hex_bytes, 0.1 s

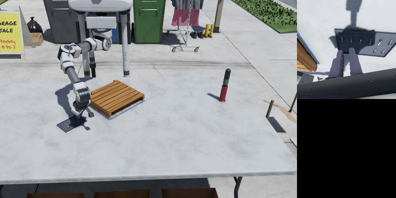R -382 911 1220, -28 87 41, -50 23 -84, 13. Base. Camera 1727, 1 54 84, 100 -2 0

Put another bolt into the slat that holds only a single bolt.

82086884C7A179E8E8E22800800800
